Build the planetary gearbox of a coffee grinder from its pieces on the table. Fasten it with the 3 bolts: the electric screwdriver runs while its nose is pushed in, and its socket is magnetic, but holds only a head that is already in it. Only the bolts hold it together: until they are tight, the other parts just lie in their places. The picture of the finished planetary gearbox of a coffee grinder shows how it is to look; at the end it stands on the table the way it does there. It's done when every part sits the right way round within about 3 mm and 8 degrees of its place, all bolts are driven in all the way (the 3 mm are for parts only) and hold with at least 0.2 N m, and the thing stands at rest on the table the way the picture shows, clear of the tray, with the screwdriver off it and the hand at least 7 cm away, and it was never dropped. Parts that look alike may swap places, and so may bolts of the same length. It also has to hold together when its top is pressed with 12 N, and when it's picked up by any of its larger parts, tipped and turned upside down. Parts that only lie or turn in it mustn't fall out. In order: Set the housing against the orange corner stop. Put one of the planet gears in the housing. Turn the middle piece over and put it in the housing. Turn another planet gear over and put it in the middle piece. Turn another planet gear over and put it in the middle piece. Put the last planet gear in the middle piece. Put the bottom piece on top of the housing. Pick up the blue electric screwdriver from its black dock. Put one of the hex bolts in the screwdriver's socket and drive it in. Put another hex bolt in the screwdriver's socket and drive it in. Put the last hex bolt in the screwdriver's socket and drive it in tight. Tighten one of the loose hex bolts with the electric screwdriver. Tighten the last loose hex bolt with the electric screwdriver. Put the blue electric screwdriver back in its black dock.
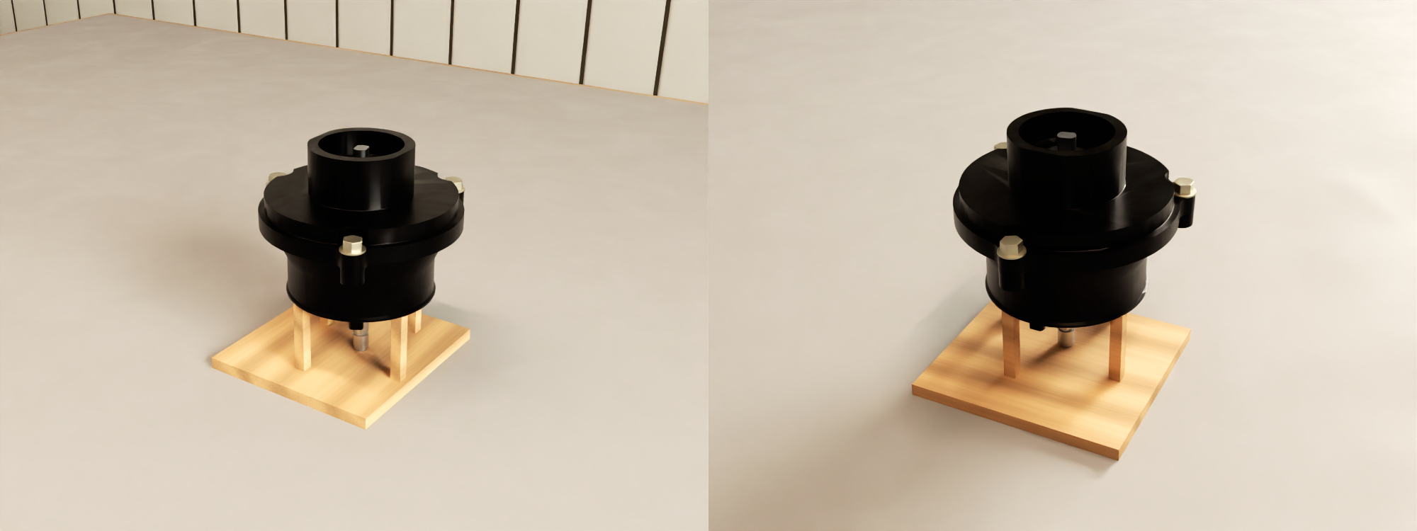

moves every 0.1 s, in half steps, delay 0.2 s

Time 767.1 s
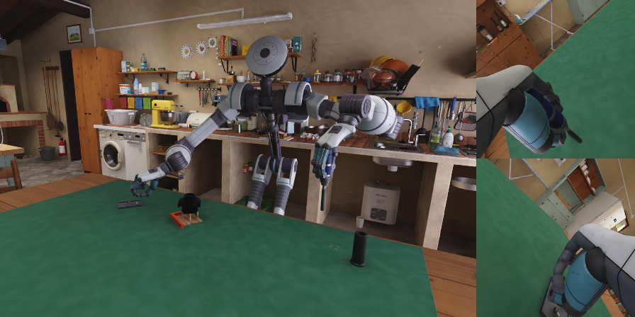C511 R381614560452588498430461440000t525549632i528568635m509556579e408578692 L570555471498600502571500571027t521467653i533420654m509419654e670522566

R535486490506472524500 L401486549500494500500
R533486490506472524500 L401488549501496502500
R531486491504472522500 L401488549501496502500e447518468
R529486492504472522500 L403486548500496500500
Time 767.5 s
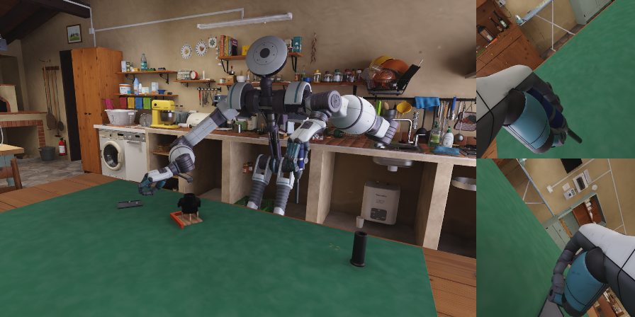C511 R387611558440579492450454427000t525549632i528568635m509556579e406575695 L552553481499600502568499573027t521467653i533420654m509419654e662526561

R531486494506472524500 L403486548500494500500
R532488493504470525500 L400488550500494500500
R534486491504470525500 L398488548500496500500
R531486491506470524500e481476512 L400486547500496500500e419512464
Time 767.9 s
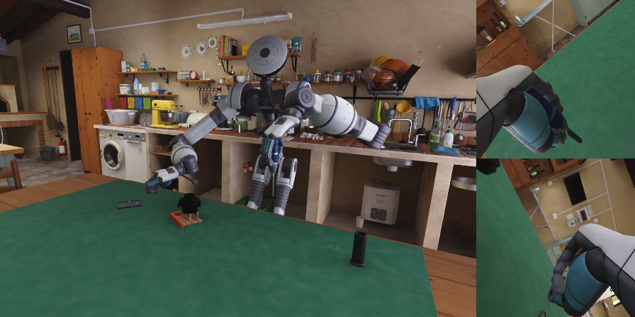C511 R394607555428567480478451416000t525549632i528568635m509556579e403572697 L529551492498600503565499576027t521467653i533420654m509419654e650531554

R531486491506470524500 L402488546500494500500
R529486492506470524500i501495498 L402486546
R531486494506470524500 L401488549500496500500
R529484492506470524500 L401488549500494500500t503472491e406504474
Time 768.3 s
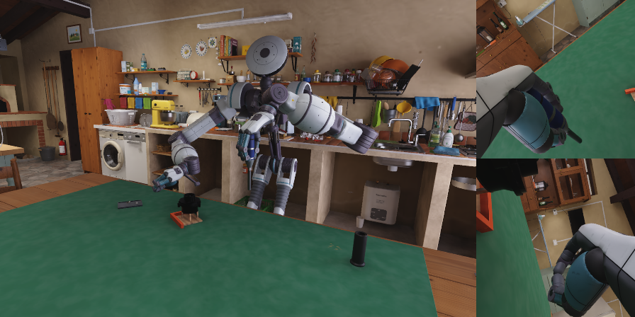C511 R401603552423554467506453412000t525549632i528568635m509556579e400568700 L507548502498600503562499579027t521467653i533420654m509419654e632534547

R529486492506470524500t501505498 L401488549500494500500
R529486492506470524500 L401486549498496501500
R529484492506470524500e481470505 L402488550497496500500
R527482492506470524500 L404488549499494498500
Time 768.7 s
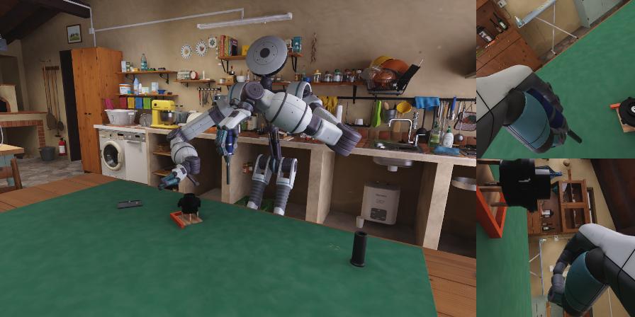C511 R407600550423543454529460413000t525549633i528567635m509556579e397564702 L489547511498600503559499581027t521467653i533420654m509419654e612536541

R527484492506470524500 L409488546500494500500e403494492
R527486492507470525500 L409488546
R528486491507470525500 L407488547498496501500
R527482489504472522500 L404486549500494500500e397486507
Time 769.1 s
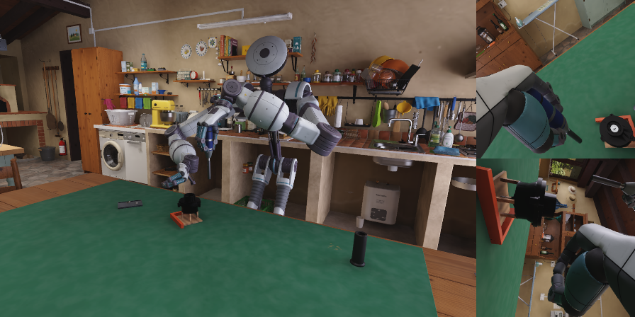C511 R414596547428530438556473422000t525549633i528567635m509556579e393558704 L466544523498600502555499583027t521467653i533420654m509419654e590536539

R522486493505474519500 L401488549500494500500
R516488495504480515500 L398488548498496501500
R510494497503486510500 L400490550498496501500e398482518
R506494498502492506500i501495497 L406490548498494501500e413454512
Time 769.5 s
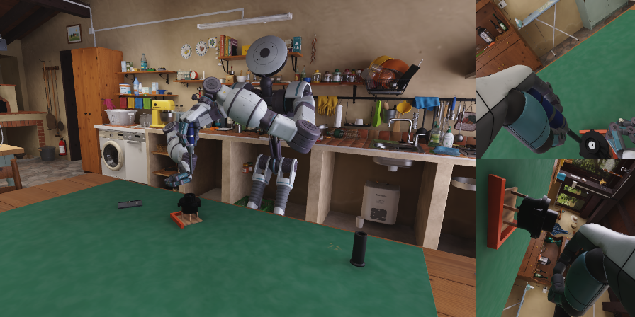C511 R420593545437522426574487434000t525549633i528567635m509556579e391553704 L446542533498600503552499585027t521466653i533420654m509419654e569534541

R502496499 L415492543e431426503
L433500534498496501500e451438502
L454512523
L477516513
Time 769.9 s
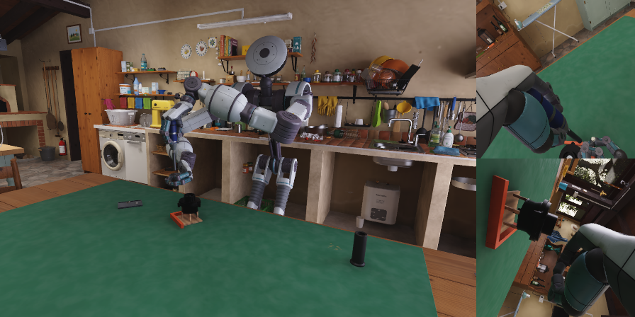C511 R422592545440520423577490437000t525549633i528567635m509556579e390551704 L426541543498600502549499587027t521466653i533420654m509419654e549525544

L492514503501500502500
L500508500
hold
hold
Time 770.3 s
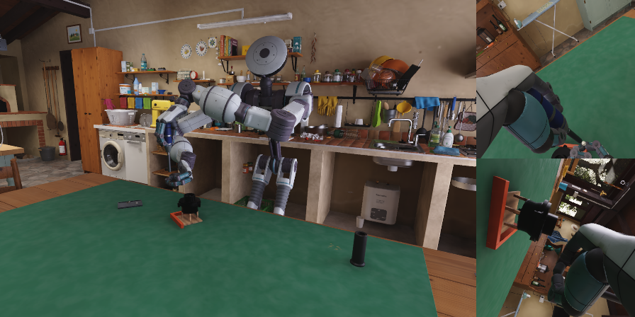C511 R421592545440520423577490437000t525549633i528567635m509556579e390551704 L421544545498600502548499587027t521466653i533420654m509419654e544523545

hold
hold
Lt504472491
hold
hold
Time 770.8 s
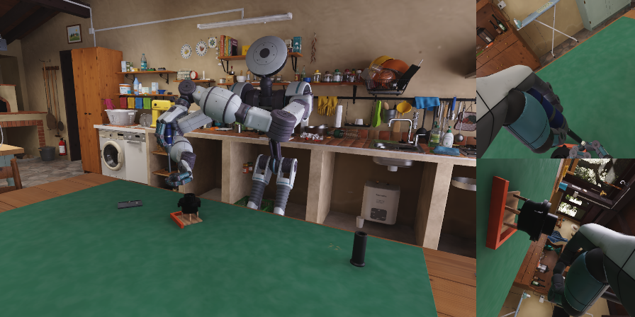C511 R421592545440520423577490437000t525549633i528567635m509556579e390551704 L421545545498600502548499587027t521466653i533420654m509419654e544523545

Lt503472491
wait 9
Lt502472491
Rt501504498
hold
hold
